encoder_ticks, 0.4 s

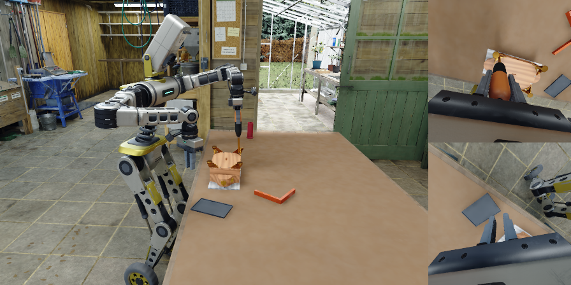R joints 90 73 -94 119 -92 86 -19, 370 -308 172, 0 1 -100, -90 43 0, 17. L joints 106 28 -97 97 -80 90 85, 448 95 267, 5 5 -100, 29 -96 -3, 34. Torso joints 410. Base. Camera 850 -1301 646, -34 88 -32, 93 36 0
3067,2879,977,3398,1001,3025,1830,17,3250,2371,948,3157,1137,3077,3017,34,410,0,0,2048

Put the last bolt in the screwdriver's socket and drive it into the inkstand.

3067,2876,977,3394,1002,3026,1829,17,3239,2371,941,3157,1127,3068,3017,24,409,0,0,2048
